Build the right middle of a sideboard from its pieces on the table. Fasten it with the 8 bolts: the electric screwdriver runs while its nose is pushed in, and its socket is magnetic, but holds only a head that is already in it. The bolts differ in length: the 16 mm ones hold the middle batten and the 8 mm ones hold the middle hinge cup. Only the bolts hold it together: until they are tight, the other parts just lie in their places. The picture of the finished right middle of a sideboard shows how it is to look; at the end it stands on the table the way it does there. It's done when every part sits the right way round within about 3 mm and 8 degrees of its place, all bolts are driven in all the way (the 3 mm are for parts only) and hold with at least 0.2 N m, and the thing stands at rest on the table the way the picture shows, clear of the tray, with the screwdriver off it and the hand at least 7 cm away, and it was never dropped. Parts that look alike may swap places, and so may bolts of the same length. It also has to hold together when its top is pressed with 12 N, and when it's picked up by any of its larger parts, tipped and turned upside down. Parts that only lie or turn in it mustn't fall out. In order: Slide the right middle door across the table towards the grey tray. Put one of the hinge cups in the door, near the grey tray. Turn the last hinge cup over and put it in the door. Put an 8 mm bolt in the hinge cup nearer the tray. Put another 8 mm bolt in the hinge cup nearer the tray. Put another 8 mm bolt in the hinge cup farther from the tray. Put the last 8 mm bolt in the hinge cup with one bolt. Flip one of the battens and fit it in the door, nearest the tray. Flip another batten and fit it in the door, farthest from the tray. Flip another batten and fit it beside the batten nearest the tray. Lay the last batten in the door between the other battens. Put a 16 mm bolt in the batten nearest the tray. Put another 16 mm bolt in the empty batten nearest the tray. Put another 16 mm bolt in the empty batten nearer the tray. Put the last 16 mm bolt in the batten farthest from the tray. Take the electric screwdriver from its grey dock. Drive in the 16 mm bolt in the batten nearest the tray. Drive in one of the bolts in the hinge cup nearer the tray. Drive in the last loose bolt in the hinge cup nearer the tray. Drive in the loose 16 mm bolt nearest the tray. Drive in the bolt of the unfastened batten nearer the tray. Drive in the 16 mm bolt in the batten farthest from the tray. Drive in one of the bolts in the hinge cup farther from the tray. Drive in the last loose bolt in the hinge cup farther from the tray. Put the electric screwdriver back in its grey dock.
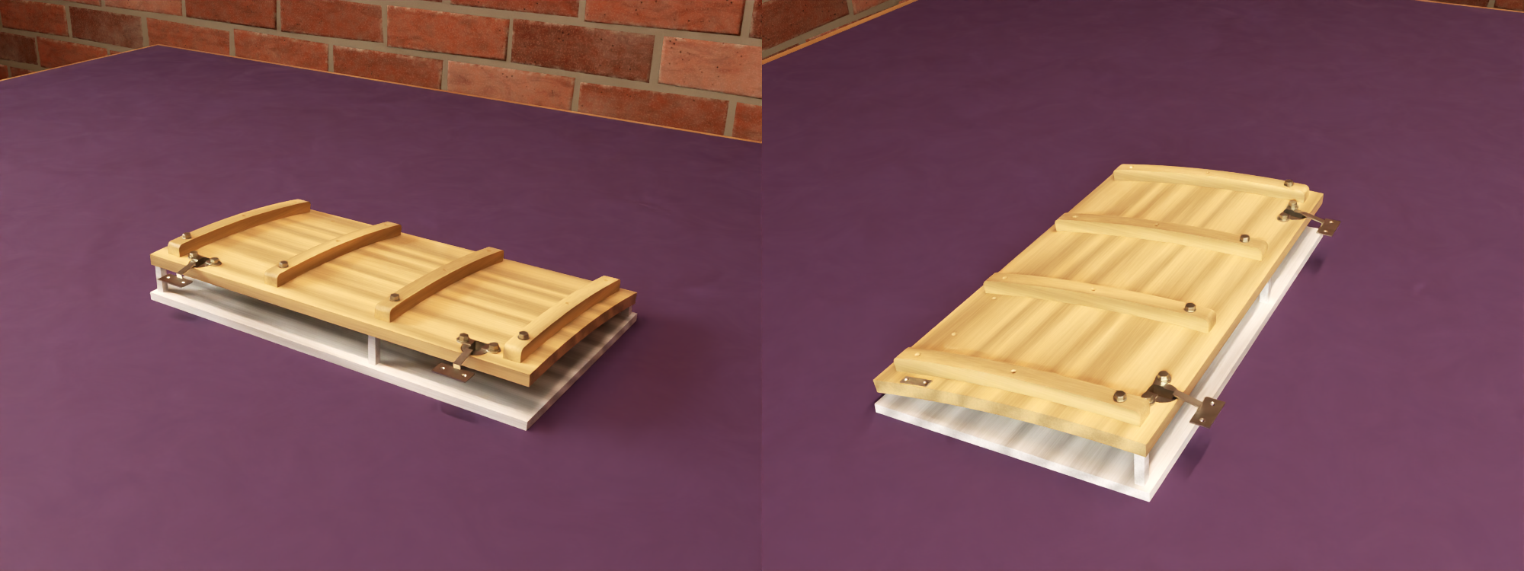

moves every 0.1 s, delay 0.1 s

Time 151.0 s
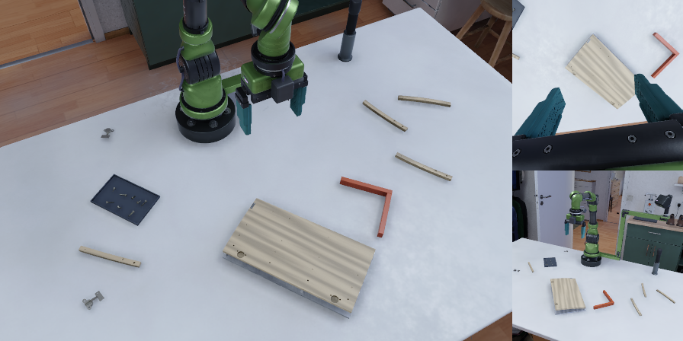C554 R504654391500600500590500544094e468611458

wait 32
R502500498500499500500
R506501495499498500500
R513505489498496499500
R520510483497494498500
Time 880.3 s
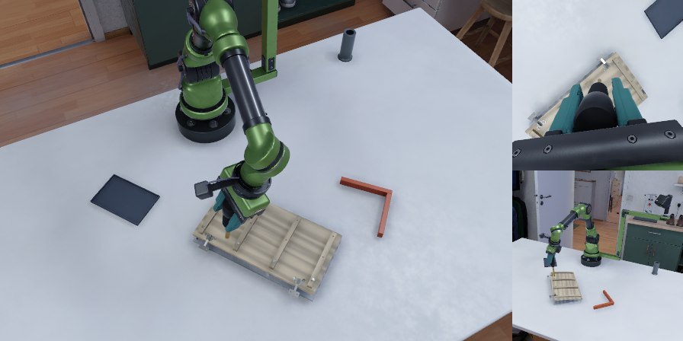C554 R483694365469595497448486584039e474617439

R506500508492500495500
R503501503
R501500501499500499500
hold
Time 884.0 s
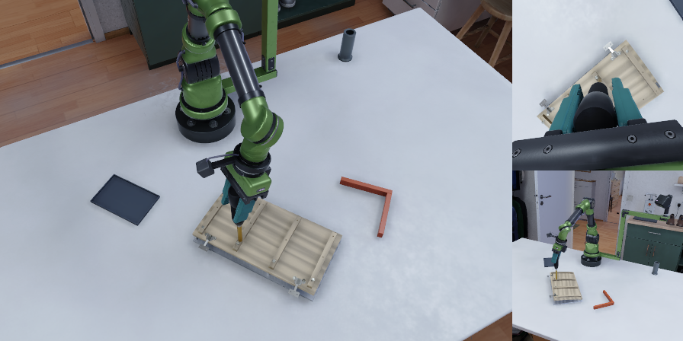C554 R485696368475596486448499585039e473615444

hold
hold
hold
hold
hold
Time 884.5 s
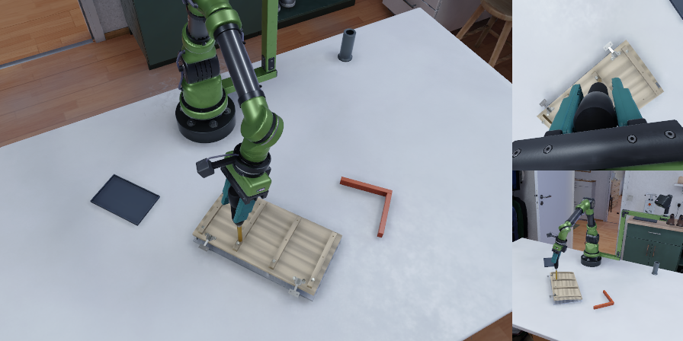C554 R485696368475596486448499585039e473615444

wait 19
R500500500
R500498500
R500495499
R499492498
R498491497
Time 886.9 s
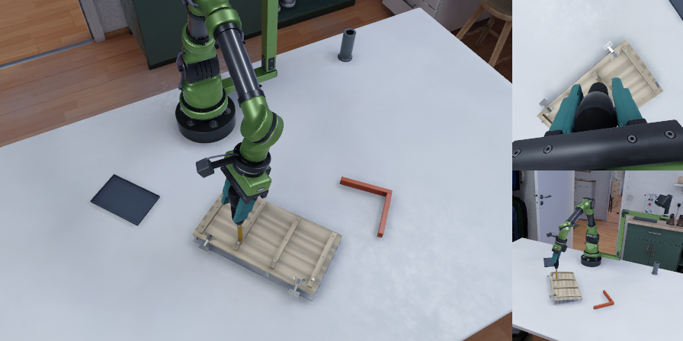C554 R485695367476596486448499585039e472615444

R498493495
R498497494
R498500495
R499500497
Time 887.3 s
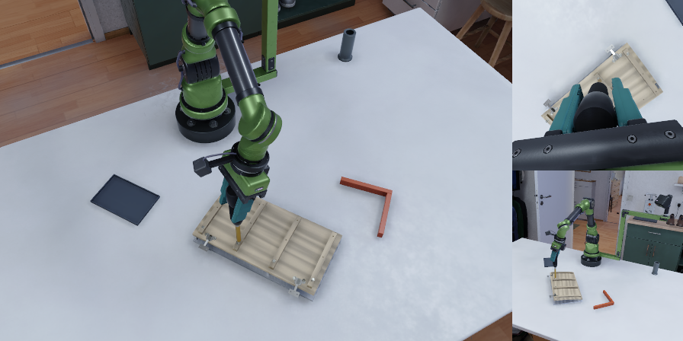C554 R484693365475596486448499585039e472616443

hold
hold
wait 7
R499499500
hold
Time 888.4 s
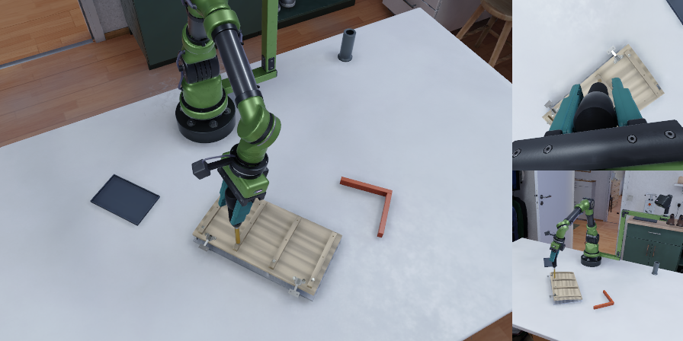C554 R484693365476596486448499585039e472616443

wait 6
R500500500
R500501500
R500502500
hold
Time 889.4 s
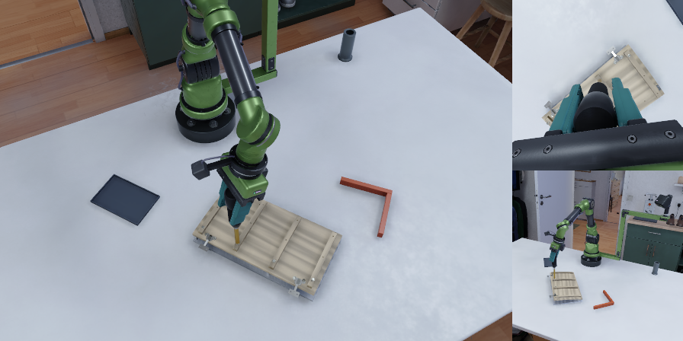C554 R484694365476596486448499585039e472616442

R500500500500500501500
hold
hold
hold
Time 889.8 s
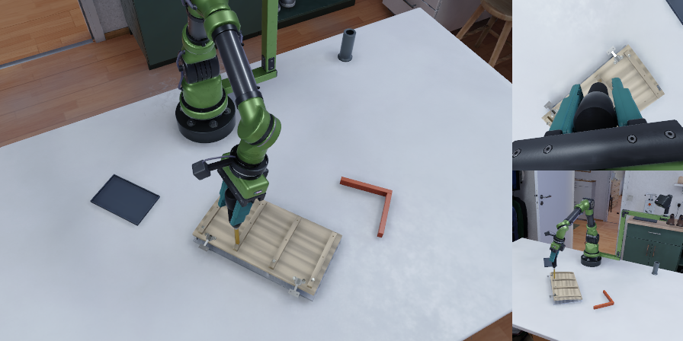C554 R484694365475596486448499585039e472616442

hold
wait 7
R500499501
R500498501
R500496500
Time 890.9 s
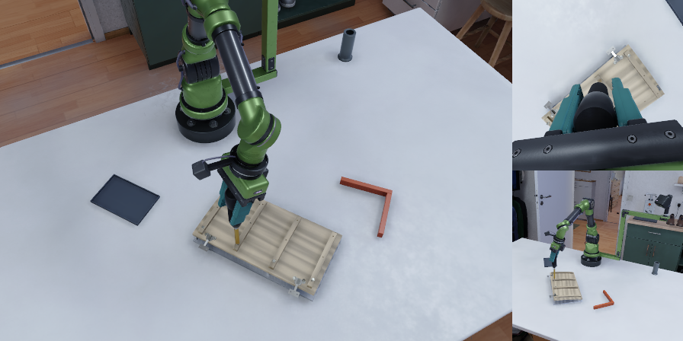C554 R484694365475596486448498585039e472616443

R501494501
R502494503
R503495505
R504498505
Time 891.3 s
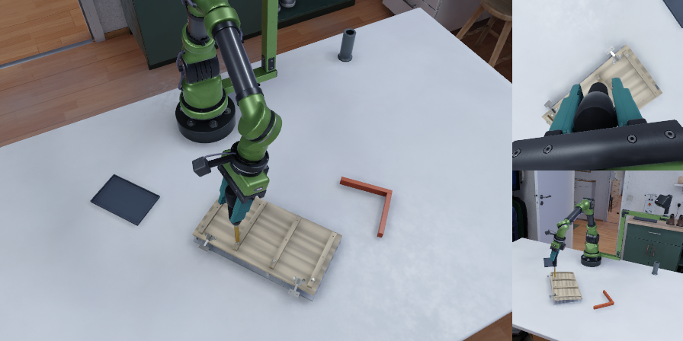C554 R484692366475596486448498585039e472615444

R504501504
R502502502
R501502501
hold
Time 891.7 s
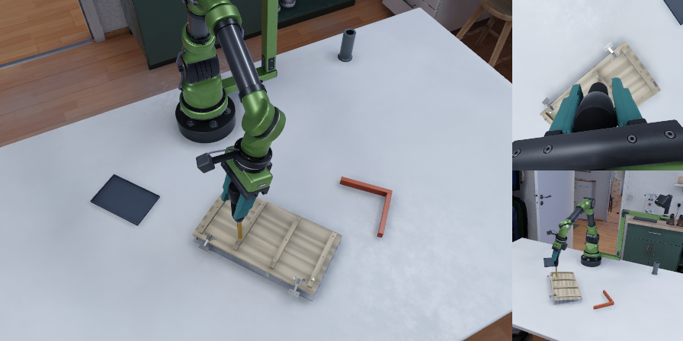C554 R486692367475596486448498585039e472615444

hold
hold
hold
hold
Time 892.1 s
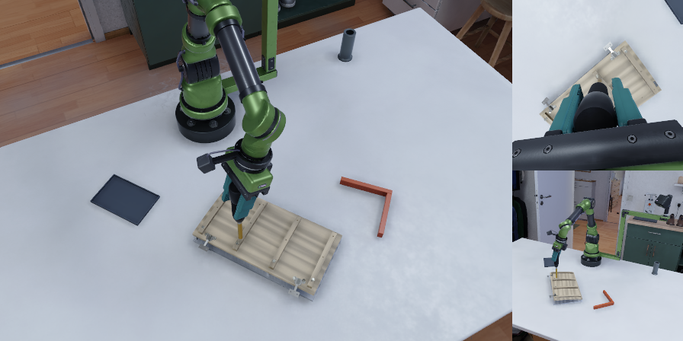C554 R486693368475596486448498585039e472615444

hold
hold
hold
hold
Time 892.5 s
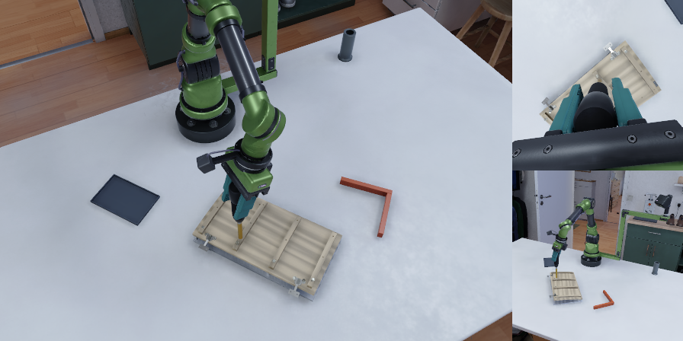C554 R486693368475596486448498585039e472615444

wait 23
R499499498
R498500497
R496500495
R496500494
R497500496
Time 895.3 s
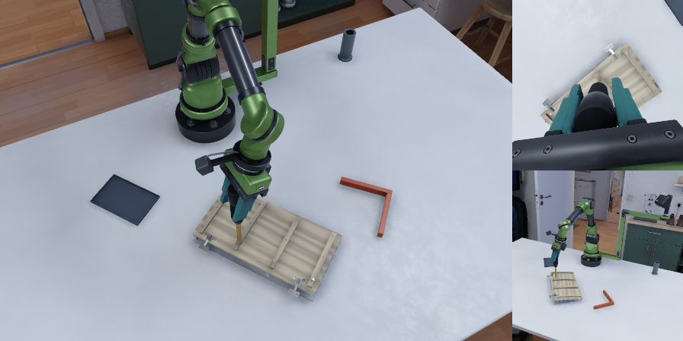C554 R484693366475596486448498585039e472615443

R499500498500500501500
hold
hold
hold
